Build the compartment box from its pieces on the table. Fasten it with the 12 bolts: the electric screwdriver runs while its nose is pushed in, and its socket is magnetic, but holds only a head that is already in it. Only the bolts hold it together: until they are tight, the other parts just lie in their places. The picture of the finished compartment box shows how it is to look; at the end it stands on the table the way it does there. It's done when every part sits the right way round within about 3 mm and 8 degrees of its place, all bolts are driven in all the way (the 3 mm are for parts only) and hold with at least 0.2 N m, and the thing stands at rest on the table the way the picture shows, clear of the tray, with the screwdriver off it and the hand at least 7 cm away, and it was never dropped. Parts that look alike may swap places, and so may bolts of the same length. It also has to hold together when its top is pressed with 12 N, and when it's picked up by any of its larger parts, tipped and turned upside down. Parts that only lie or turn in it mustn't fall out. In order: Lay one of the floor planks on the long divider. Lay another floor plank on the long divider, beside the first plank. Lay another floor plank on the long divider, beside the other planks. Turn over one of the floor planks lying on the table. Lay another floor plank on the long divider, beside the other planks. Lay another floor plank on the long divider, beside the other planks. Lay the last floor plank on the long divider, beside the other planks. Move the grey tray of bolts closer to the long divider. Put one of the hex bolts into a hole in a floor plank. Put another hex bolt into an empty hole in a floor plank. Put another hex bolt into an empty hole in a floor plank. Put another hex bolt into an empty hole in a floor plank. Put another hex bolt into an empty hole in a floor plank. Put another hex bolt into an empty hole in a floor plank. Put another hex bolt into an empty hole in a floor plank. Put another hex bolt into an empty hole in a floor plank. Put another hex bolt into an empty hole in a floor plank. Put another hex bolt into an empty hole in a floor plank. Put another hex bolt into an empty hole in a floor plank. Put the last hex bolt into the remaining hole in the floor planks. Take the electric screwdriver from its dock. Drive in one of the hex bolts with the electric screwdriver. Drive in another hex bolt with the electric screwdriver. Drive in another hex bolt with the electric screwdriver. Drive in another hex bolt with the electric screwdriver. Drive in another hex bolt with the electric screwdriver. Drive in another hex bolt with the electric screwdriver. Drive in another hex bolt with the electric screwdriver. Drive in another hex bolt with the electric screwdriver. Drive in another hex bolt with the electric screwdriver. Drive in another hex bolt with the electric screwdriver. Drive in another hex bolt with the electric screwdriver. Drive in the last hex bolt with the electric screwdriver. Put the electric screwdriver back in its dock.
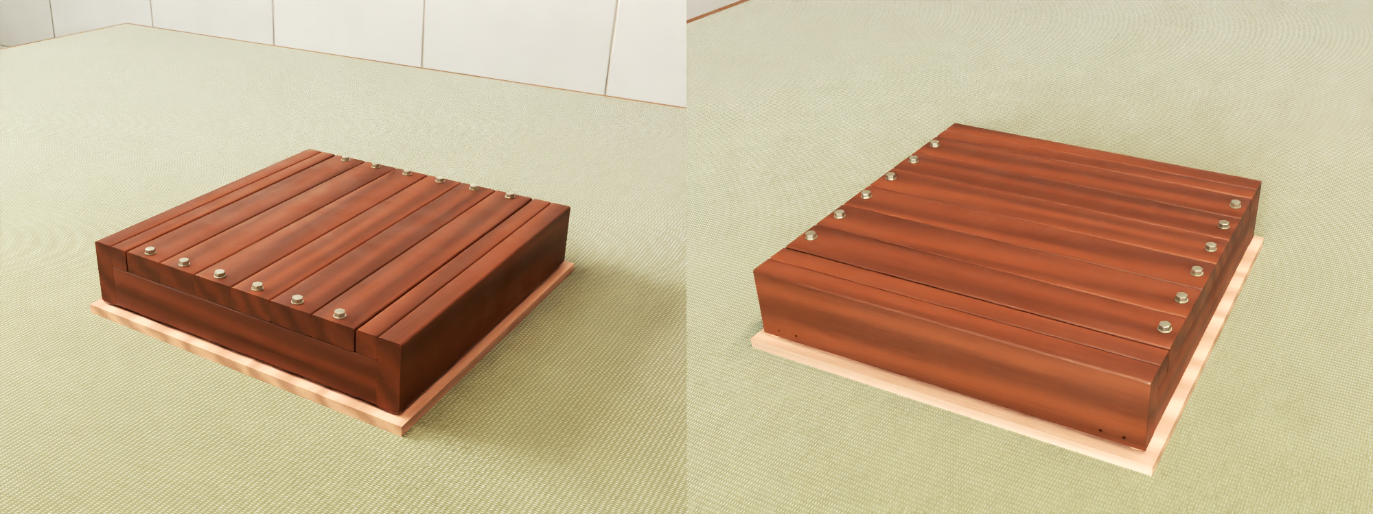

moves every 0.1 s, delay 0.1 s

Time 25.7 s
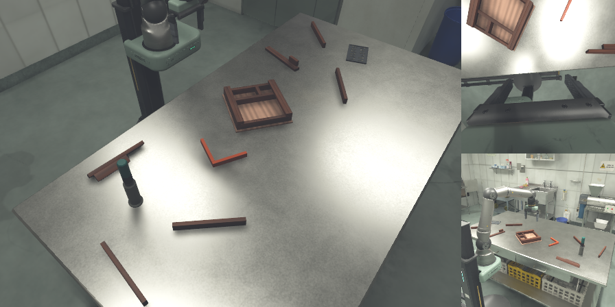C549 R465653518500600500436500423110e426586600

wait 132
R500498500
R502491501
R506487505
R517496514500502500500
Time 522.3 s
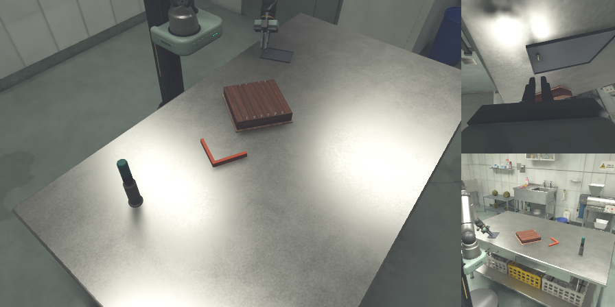C549 R543726621487569429595489472011e505607666

R517503541487496512500
R513503532490497509500
R507502520494498506500
R503501509
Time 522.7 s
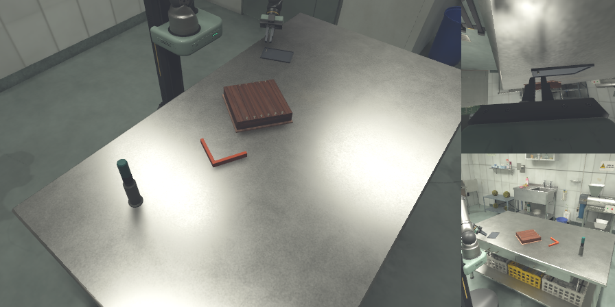C549 R548727635482556419597499477011e511616677

R501500502
R500500500500500500500
R500500500
hold
hold
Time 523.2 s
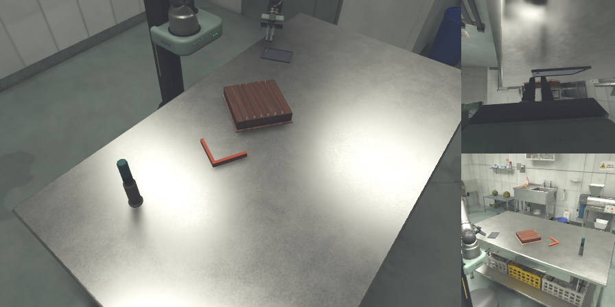C549 R549727636481555418597500478011e512618679

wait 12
R499500496498502501500
R497501489495507502500
R496503483492512503500
R495503479490514503500
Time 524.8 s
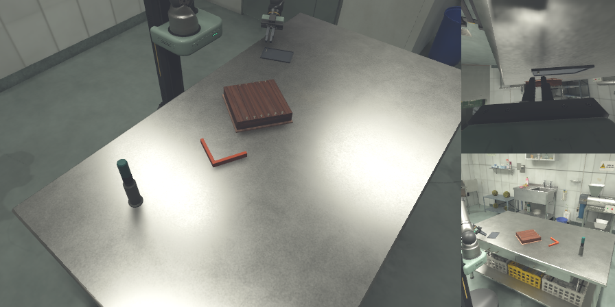C549 R548727634477552418596500473011e514620678

R496504481491512503500
R497507488494507502500
R500507495
R503504498
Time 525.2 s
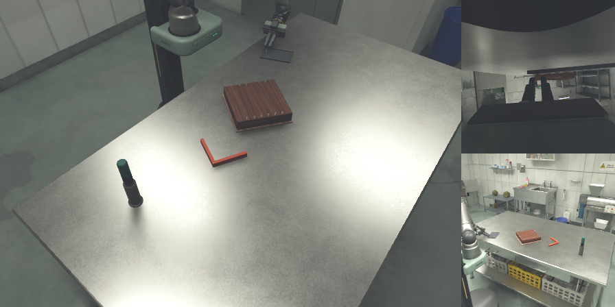C549 R546730626460540417590500457011e522630677

R503502499500500500500
R501503499
R500504500
hold
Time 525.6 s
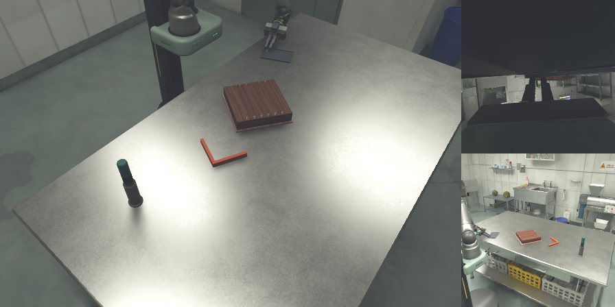C549 R547731626460539417590500457011e523632677

R500501500
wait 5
R500501500500500500496
hold
hold
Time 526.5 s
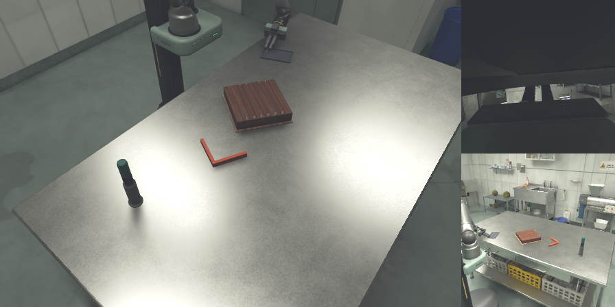C549 R548731626460539417590500457006e523632677

hold
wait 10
R498495496502500499500
R495487491503500497500
R488486478507501492500
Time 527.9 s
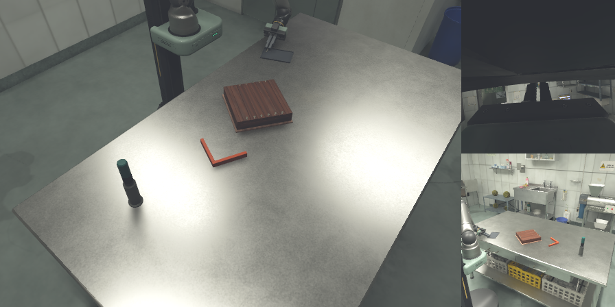C549 R547730625461540417590500457007e522630677

R482491464512502487500
R478493457514502484500
R478494457514503484500
R479494457515503484500
